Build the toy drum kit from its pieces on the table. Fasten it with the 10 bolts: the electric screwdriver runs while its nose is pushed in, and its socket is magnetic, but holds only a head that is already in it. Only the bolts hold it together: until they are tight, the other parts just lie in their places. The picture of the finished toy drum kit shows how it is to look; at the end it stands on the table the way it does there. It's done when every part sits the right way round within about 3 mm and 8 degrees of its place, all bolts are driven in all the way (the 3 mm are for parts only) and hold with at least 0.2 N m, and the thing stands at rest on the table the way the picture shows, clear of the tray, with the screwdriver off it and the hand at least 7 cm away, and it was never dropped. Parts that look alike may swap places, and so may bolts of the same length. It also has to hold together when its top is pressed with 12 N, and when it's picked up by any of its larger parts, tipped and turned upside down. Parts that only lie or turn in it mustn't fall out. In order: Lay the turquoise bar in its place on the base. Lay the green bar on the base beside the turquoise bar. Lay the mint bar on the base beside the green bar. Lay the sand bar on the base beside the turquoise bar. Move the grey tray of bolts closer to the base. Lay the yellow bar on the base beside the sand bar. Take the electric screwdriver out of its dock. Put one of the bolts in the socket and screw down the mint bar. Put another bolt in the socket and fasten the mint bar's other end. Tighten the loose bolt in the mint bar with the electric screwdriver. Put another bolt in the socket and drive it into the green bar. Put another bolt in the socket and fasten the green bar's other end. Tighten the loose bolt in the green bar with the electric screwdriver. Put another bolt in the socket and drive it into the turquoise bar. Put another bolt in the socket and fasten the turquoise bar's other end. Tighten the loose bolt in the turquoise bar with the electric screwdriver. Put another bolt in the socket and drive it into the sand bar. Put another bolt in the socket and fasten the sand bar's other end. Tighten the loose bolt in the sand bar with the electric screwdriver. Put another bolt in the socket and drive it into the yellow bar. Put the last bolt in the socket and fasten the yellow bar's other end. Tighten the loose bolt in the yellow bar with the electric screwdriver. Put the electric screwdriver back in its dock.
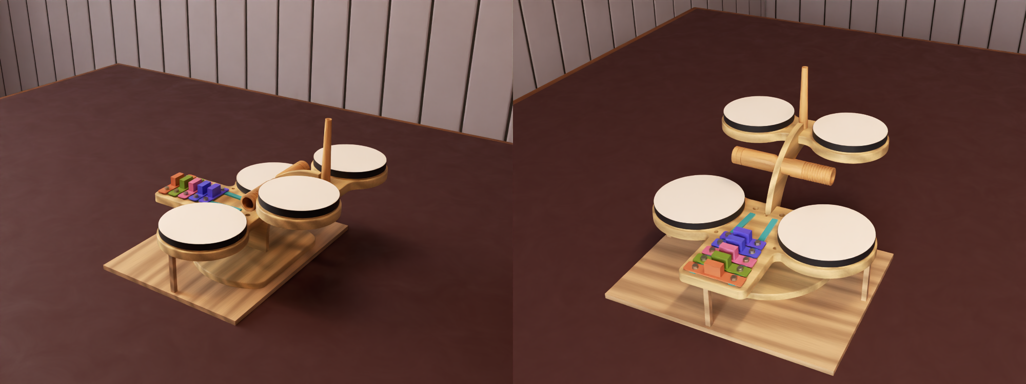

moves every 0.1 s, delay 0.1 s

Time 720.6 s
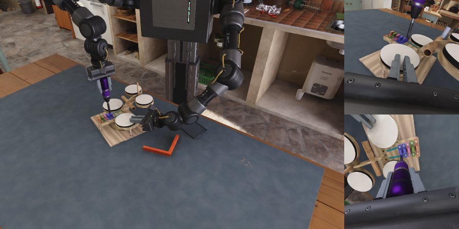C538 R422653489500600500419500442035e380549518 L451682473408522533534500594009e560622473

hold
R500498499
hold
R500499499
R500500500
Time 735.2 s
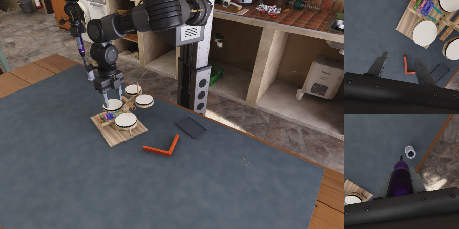C538 R363644603500600500500500600035e374551658 L434643454500600500563500578060e488549436

R500498484500497500500 L515500491500497500500 B500500451
R499498480501496500500 L518501489500496500500 B500500459
R498498478501496501500 L519501487500496500500 B500500468
R497498477500496501500 L520500487500496500500e520498491 B500500477
R496498477500496500500 L521500486500496500500 B500500488
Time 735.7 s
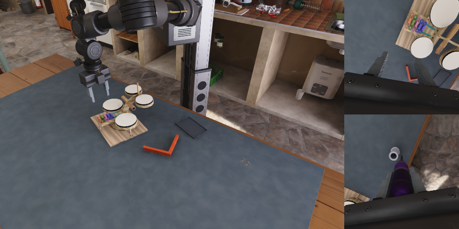C538 R365644614499600500508500600035e382551667 L424643460500600500569500573060e475549436

R496499476500495500500 L522499486500495500500
R497499477500495500500 L521500487500495500500
R499498482 L516500490
R500498491 L509500495
R499499498 L503500499500499500500
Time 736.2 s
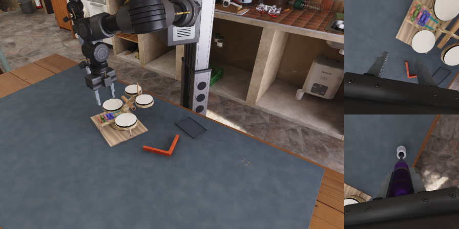C538 R364644605500600500503500600035e380551659 L432643455500600500565500576060e483550432

R499499501e500496498
R500499501500499500500 L500499501
hold
hold
hold
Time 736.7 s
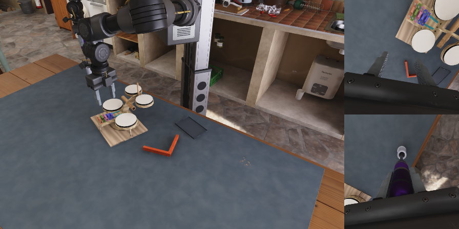C538 R364644605500600500502500600035e380550659 L432643455500600500564500577060e483550432

hold
hold
hold
R501501500
R501508501
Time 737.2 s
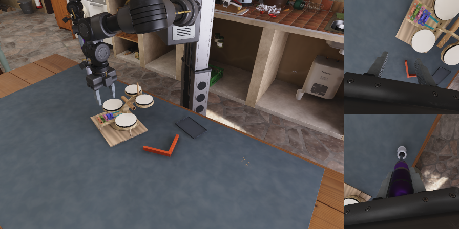C538 R364644605500600500502500600035e380550659 L432643455500600500564500577060e483550432

R501516502
R501522502
R500525502
R501527501
R501527500
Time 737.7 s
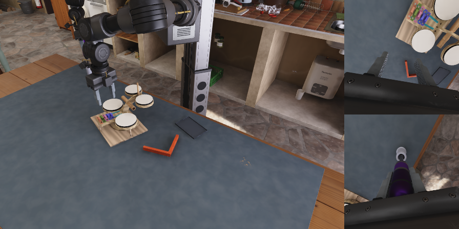C538 R364656606500600500502500600035e379558658 L432643455500600500564500577060e483550432

R501527499
R501524499
R501520500
R500514500
R500511501
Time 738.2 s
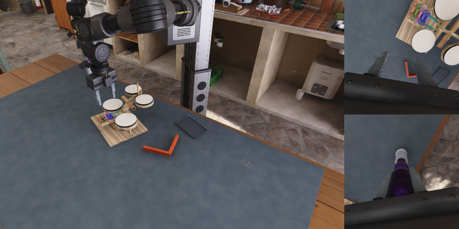C538 R364668606500600500502500600035e378566656 L432643455500600500564500577060e483550432

R500508501 L501500500
R500504501
hold
R501499500
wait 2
R501500500500500500525
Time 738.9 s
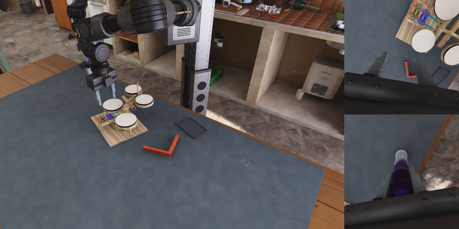C538 R364670606500600500502500600035e377568656 L432643455500600500564500577060e484550432

hold
hold
hold
hold
R500494500e500493499
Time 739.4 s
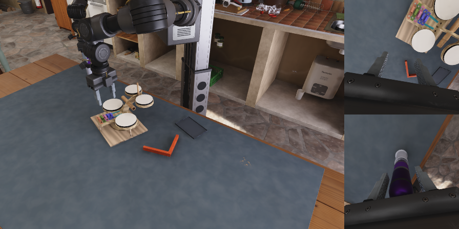C538 R364670606500600500502500600060e377568656 L432643455500600500564500577060e483550432

R500485500
R500474500
R500467501
R500459501
R499455500
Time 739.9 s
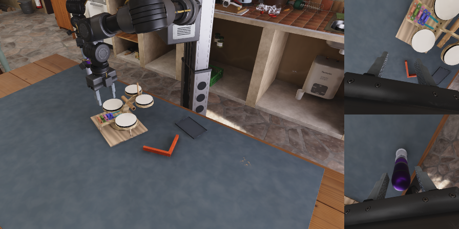C538 R364659606499600500502500600060e378559658 L432643455500600500564500577060e483549432

R499456500e506470504
R500460500
R501468500
R501477500
R500487501
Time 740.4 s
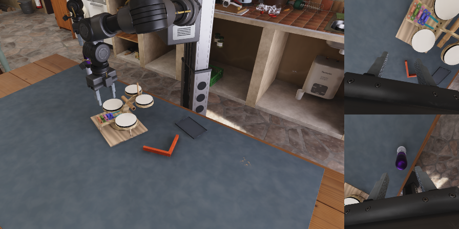C538 R364640606499600500502500600060e381547660 L432643455500600500564500577060e483550432

R500494500
R500499500
hold
hold
hold
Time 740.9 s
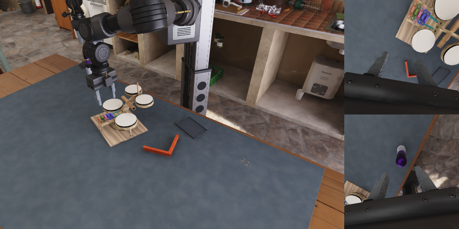C538 R364637606500600500502500600060e381546660 L432643455500600500564500577060e483550432

hold
hold
hold
hold
hold
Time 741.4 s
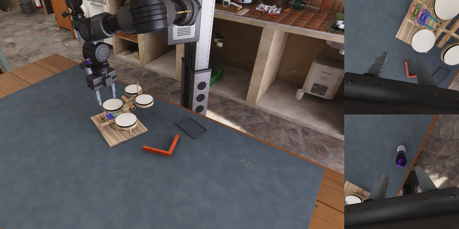C538 R364638606500600500502500600060e381546660 L432643455500600500564500577060e483550432

done
